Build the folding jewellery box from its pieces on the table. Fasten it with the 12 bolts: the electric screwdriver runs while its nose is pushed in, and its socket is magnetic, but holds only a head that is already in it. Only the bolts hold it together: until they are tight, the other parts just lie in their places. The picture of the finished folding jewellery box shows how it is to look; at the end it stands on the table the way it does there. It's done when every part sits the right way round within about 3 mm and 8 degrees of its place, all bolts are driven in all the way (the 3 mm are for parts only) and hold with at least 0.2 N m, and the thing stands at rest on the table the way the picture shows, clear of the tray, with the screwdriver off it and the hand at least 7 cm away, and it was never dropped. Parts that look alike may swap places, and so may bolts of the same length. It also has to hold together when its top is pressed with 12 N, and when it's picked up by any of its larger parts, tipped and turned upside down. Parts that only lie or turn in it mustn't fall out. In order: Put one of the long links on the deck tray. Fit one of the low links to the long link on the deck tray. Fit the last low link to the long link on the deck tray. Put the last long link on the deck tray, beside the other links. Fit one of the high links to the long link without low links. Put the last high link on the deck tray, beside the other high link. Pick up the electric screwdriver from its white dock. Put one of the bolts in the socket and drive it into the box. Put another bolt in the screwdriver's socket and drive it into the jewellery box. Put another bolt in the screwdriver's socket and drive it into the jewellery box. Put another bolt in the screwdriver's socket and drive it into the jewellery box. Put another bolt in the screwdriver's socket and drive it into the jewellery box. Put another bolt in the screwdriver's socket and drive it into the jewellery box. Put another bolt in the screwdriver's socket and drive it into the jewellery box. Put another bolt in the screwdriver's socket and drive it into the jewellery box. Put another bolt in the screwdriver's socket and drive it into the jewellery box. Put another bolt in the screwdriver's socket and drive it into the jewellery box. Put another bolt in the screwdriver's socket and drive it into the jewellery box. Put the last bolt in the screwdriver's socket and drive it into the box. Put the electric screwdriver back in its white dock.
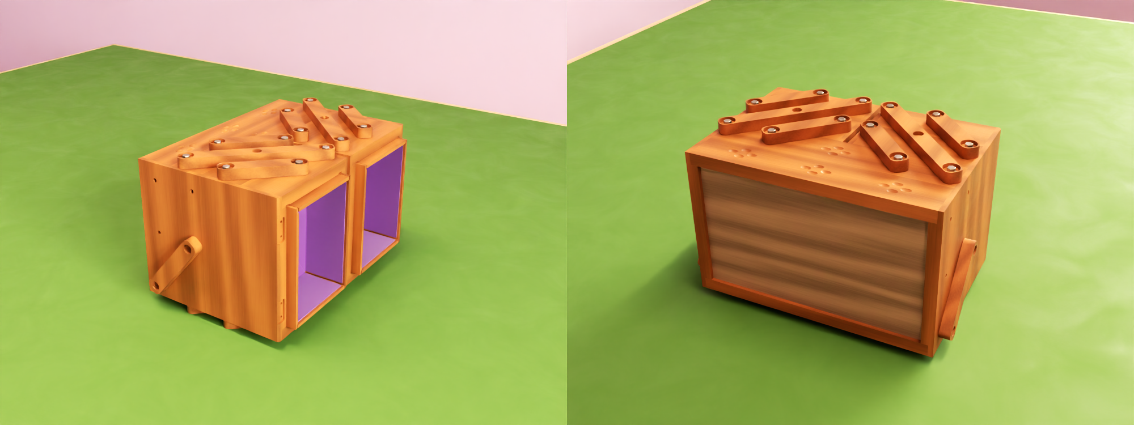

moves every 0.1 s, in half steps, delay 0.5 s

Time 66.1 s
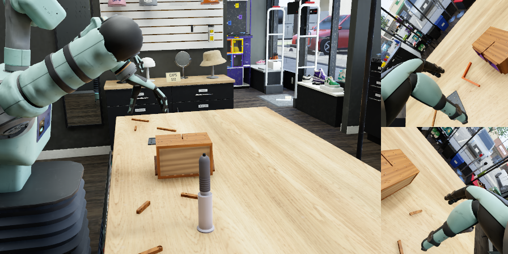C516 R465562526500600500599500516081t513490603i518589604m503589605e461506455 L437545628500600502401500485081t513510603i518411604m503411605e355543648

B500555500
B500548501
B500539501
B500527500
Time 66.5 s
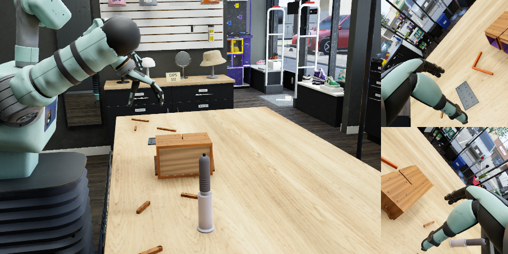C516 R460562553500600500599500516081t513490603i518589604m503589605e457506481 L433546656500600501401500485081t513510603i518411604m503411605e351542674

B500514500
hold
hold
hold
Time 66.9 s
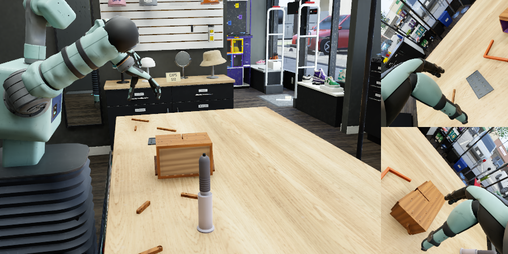C516 R456562576500600499599500516081t513490603i518589604m503589605e453506501 L429546679500600501401500485081t513510603i518411604m503411605e347542695

hold
hold
hold
hold
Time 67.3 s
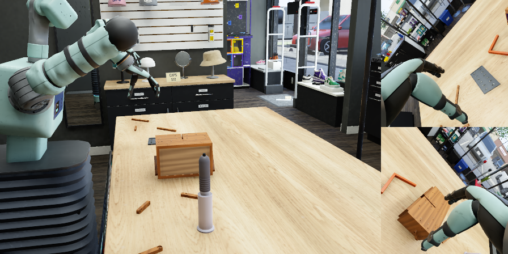C516 R456562581500600500599500516081t513490603i518589604m503589605e453506504 L428546683500600501401500485081t513510603i518411604m503411605e347542699

hold
hold
hold
hold
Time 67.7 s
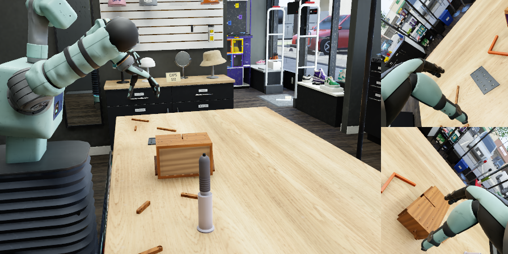C516 R455562581500600500599500516081t513490603i518589604m503589605e453506505 L428546684500600501401500485081t513510603i518411604m503411605e346543699

hold
hold
hold
hold
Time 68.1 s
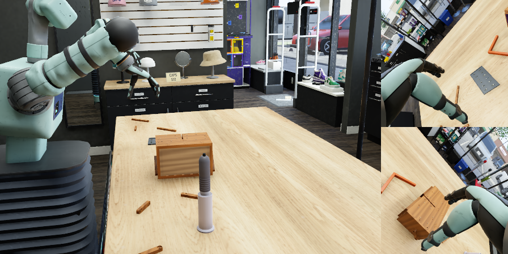C516 R456562581500600500599500516081t513490603i518589604m503589605e453506505 L428546683500600501401500485081t513510603i518411604m503411605e346542699

hold
hold
hold
hold
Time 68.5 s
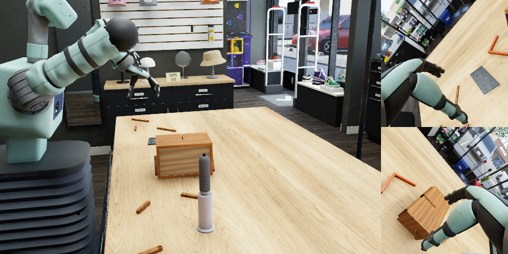C516 R455562581500600500599500516081t513490603i518589604m503589605e453506505 L428546684500600501401500485081t513510603i518411604m503411605e346542699

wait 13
Li501500500
Lm501500500
Li502500500m502500500
hold
hold
hold
hold
hold
hold
hold
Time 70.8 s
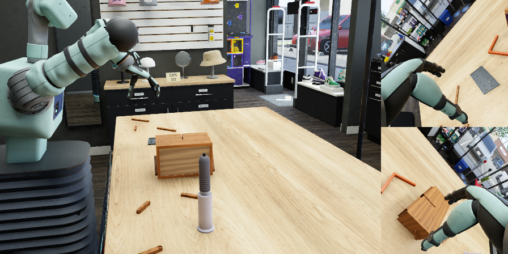C516 R455562581500600500599500516081t513490603i518589604m503589605e453506505 L428546683500600501401500485081t513510603i520411604m505411605e346543699

L500498500500498500500
L509504508496494499500
L519516521491486497500e509510503
L531530537487476499500e514518502
L543546551484470499500e519522504
Re501502501 L553566563483464498500e526532505
L558578573486458498500e526530505
Re500496503 L552598576489454500500e530532503
L551616577493454502500
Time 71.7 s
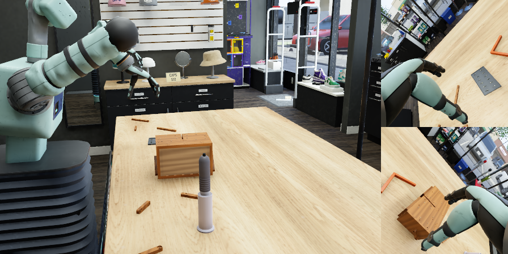C516 R455561581500600500599500516081t513490603i518589604m503589605e453506505 L431548687501600496403500477081t513510603i520411604m505411605e348544699

L548620575500458503500e538530500
L538632571506462505500
L532622563512468505500e541536497
L523610554516474504500e537524496
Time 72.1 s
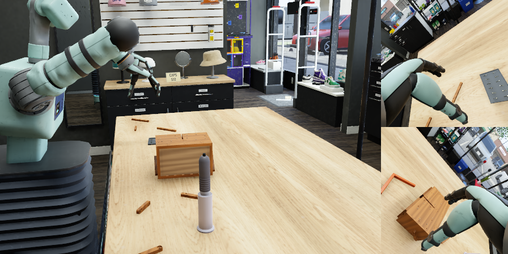C516 R455563581500600500599500516081t513490603i518589604m503589605e453507505 L443566702502599484414494450081t513510603i520411604m505411605e354551700

L513594545519480504500e534520496
L507576534519488504500e531518496
L502558527516492504500e527514498
L502538518513494504500
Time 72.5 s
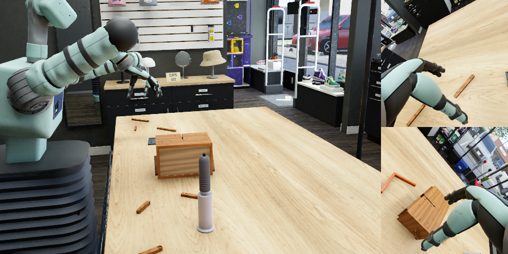C516 R455562581500600500599500516081t513490603i518589604m503589605e453506505 L453593718503599484433490427081t513511603i520411604m505411605e363558700

L502518510e513508498
L500504503504500498500
hold
hold
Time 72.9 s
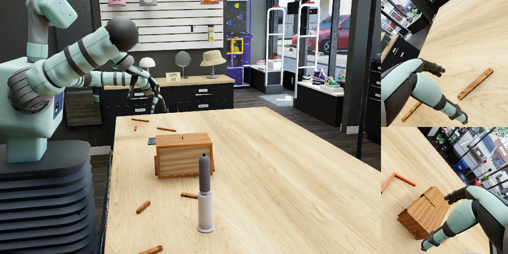C516 R455562581500600500599500516081t513490603i518589604m503589605e453505505 L456613728500600496443497418081t513511603i520411604m505411605e369561699

hold
hold
hold
Lt500498501i500502501m500502500
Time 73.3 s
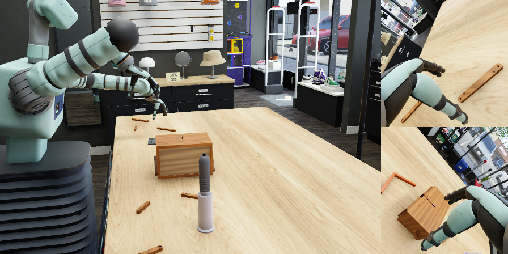C516 R456562581500600500599500516081t513490603i518589604m503589605e453506505 L457618731499600501444500417081t513511603i520411604m505411605e370561699

L497500497t500495502i500504502m500503501
L497504497t500487503i500509502m500507501
L497508497t500476504i499514503m500512501
L497510497t501474502i499515501m500514499
L497514497t501472499i499515500m500514499
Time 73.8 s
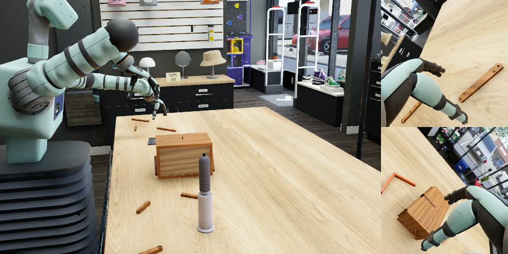C516 R456562581500600500599500516081t513490603i518589604m503589605e453506505 L457618731499600501444500417081t513510603i520411604m505411605e370562699

L497516497t501481497i500511499m500510499
L499516499t501484494i500512497m500512498
L499514499t499511499i501502499m500506500
L498510496t499521500i501493499m500497500
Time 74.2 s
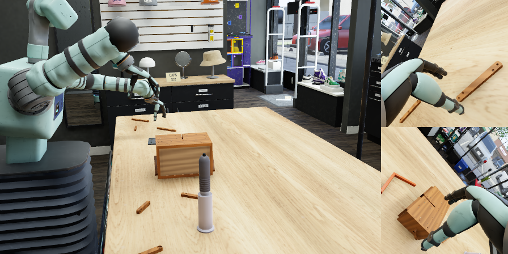C516 R455562581500600500599500516081t513490603i518589604m503589605e453506505 L456620731499600501444500417053t513489607i519425607m505423606e370563699

L498506496t499513501i501499500m500502501
L499504499t500509500i500497500m500497500
L499504499t500506500i500496500m500497500
Li500495500m500495500
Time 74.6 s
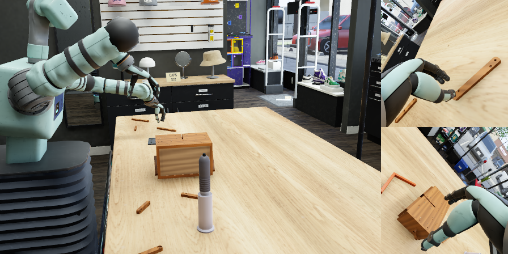C516 R455562581500600500599500516081t513490603i518589604m503589605e453506505 L456625731499600501444500417020t514470603i519440605m505437604e371566698

hold
Lt500501500
hold
hold
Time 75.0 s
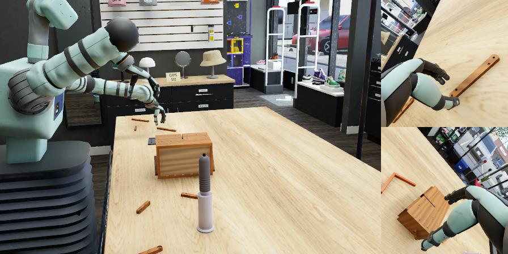C516 R455562581500600500599500516081t513490603i518589604m503589605e453506505 L456627731499600501444500417041t513488605i520434605m505433605e371567698

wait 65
L504498493
L512500484
L522502474501502501500
L531502466
L530506468
L518512478
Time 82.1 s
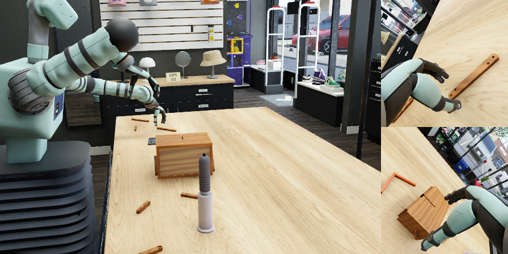C516 R455562581500600500599500516081t513490603i518589604m503589605e453506505 L457627731499600501444500417048t513491605i520431605m505431605e371567697

L507514490
L503512494
L500506497
hold
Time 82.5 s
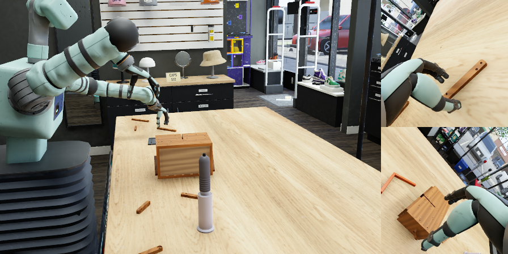C516 R456562581500600500599500516081t513490603i518589604m503589605e453506505 L462628725499600501444500417048t513491605i520431605m505431605e376571696

L497498497
hold
hold
hold
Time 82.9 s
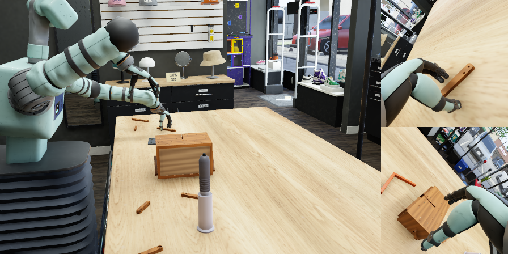C516 R455562581500600500599500516081t513490603i518589604m503589605e453506505 L464632723499600501444500417048t513491605i520431605m505431605e378574694

hold
L499496499
L499500499
L499502499
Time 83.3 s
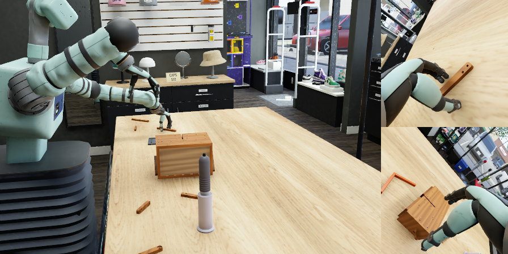C516 R455562581500600500599500516081t513490603i518589604m503589605e453506505 L464633723499600501444500417048t513491605i520431605m505431605e378574694

L497502497
L499496499
L499496499
hold
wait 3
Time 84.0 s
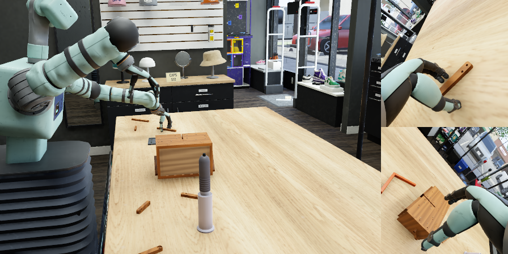C516 R455562581500600500599500516081t513490603i518589604m503589605e453506505 L464633723499600501444500417048t513491605i520431605m505430605e378574694

hold
hold
hold
Lt500501499
hold
hold
hold
hold
Lt500499501
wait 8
Lm500500501
Lt500500499
hold
hold
L494498495
L490498490t500500501
L488496489m500501500
L491494489m500501499
L493492490m500501499
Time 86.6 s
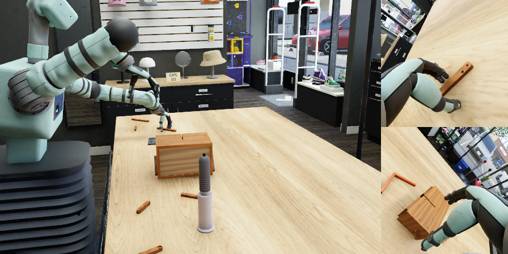C516 R455562581500600500599500516081t513490603i518589604m503589605e453506505 L464633723499600501444500417047t513491604i520431605m505431606e378574694

L493488490
L494486489
L494488489
L494490489
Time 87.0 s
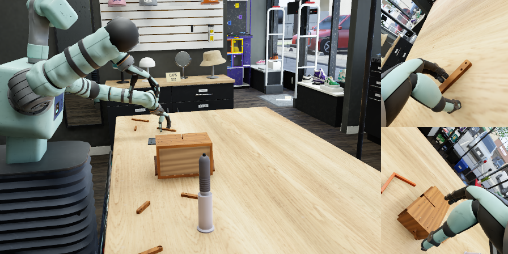C516 R455562581500600500599500516081t513490603i518589604m503589605e453506505 L463633722499600501444501417048t513491605i520431605m505430606e376574695

L493490490
L491490489
L492490488
L496490493
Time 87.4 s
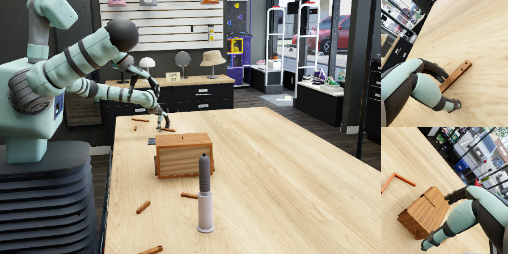C516 R455562581500600500599500516081t513490603i518589604m503589605e453506505 L462632720499600501444500417047t513491605i520431605m505431605e375573695

L500490503
L503498506
L503514506499500499500
L499516501
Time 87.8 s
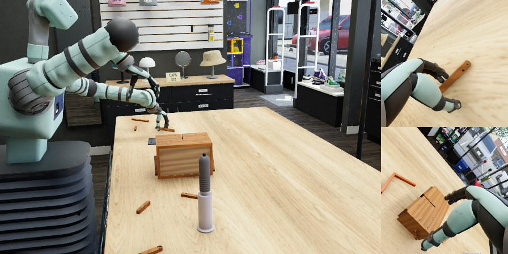C516 R455562581500600500599500516081t513490603i518589604m503589605e453506505 L460630718499600501444500417047t513491605i520431605m505430605e373571696

L496506493
L492498488
L491494489
L493490490
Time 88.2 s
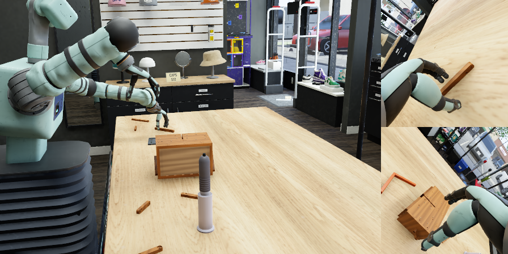C516 R455562581500600500599500516081t513490603i518589604m503589605e453506505 L461630718499600501444500417048t513491605i520431605m505430605e373571696

L494488489
L494490489
L494492489
L493486490
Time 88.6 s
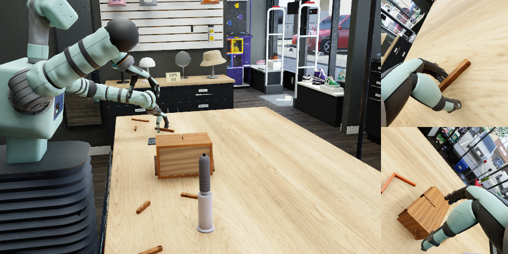C516 R455562581500600500599500516081t513490603i518589604m503589605e453506505 L460632717499600500444500417048t513491605i520431605m505430605e373573696

L493478493
L490478505
L482480522
L476486532
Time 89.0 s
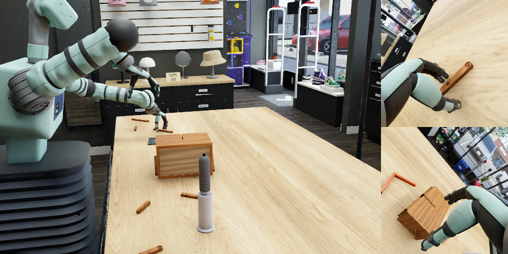C516 R455562581500600500599500516081t513490603i518589604m503589605e453506505 L459631716499600501444500417048t513491605i520430605m505430605e372572696

L470490538
L474494533
L478494526
L486494517
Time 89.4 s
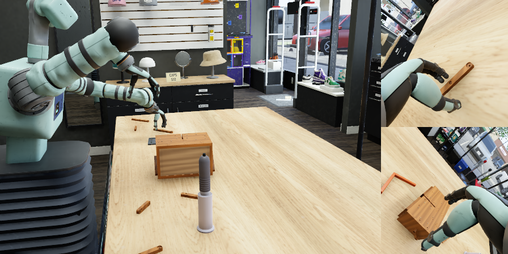C516 R455562581500600500599500516081t513490603i518589604m503589605e453506505 L457628716499600501444500417048t513491605i520430605m505430605e369568697

hold
hold
hold
hold
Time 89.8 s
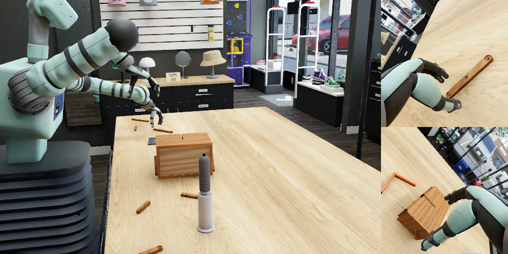C516 R455562581500600500599500516081t513490603i518589604m503589605e453506505 L452627724499600500444500417048t513491605i520430605m505430605e365564699

hold
hold
hold
hold
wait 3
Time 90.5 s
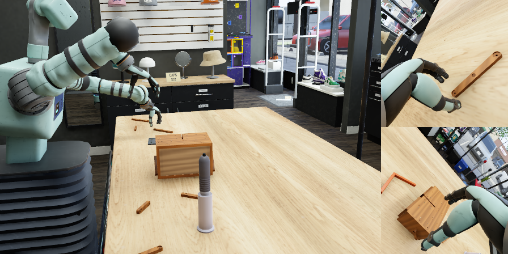C516 R455562581500600500599500516081t513490603i518589604m503589605e453506505 L451626726499600500444500417048t513491605i520430605m505430605e365564699

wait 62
L501496496t500498500i500503500m500503500
L514500488t500497500i500502500m500502500
L529504481t500489499i500506500m500505500
L543504474t501480496i499510499m500509498
L546506474503500500500t501481496i499511499m500510498
L530512479t502479494i499513498m500513497
L512518487t501485495i499511498m500511498
L503516494t499513503i501495501m500496502
L499512499t498519505
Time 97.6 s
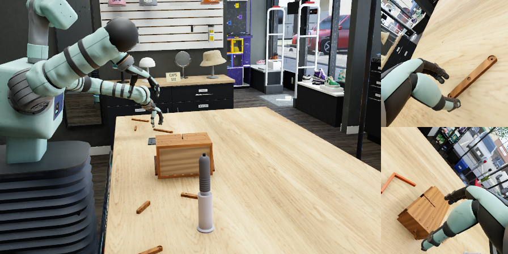C516 R455562581500600500599500516081t513490603i518589604m503589605e453506505 L455628723499600500444500417037t513484605i520435605m505434605e370569697

L497508500
L496512499t499516504
hold
Lt500503500
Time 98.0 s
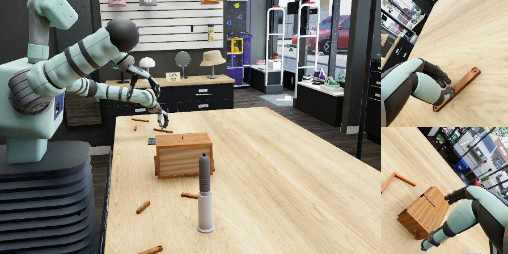C516 R456562581500600500599500516081t513490603i518589604m503589605e453506505 L462631719499600501444501417001t515462599i519449603m505448602e374573695

Lt500503500
hold
Lt500503501
hold
